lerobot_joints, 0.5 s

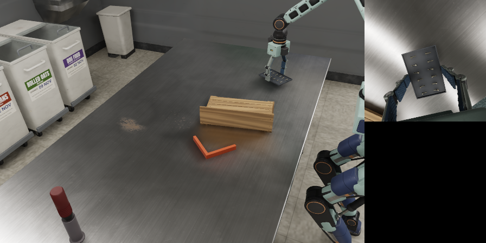R joints 57 50 36 93 -37 49 26, 488 -280 40, -1 0 -100, -50 -86 0, 96. Torso joints 306. Base. Camera 192 1237 859, 41 -70 -59, -88 -46 -6
{"j1.pos": 56.6, "j2.pos": 50.3, "j3.pos": 36.4, "j4.pos": 93.2, "j5.pos": -37.3, "j6.pos": 49.3, "j7.pos": 25.5, "grip.pos": 69, "t1.pos": 305.7, "forward.pos": 0.0, "left.pos": 0.0, "turn_left.pos": 0.0}

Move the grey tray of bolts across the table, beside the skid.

{"j1.pos": 56.1, "j2.pos": 52.2, "j3.pos": 34.9, "j4.pos": 92.6, "j5.pos": -38.2, "j6.pos": 47.6, "j7.pos": 25.4, "grip.pos": 58, "t1.pos": 306.0, "forward.pos": 0.0, "left.pos": 0.2, "turn_left.pos": 0.0}
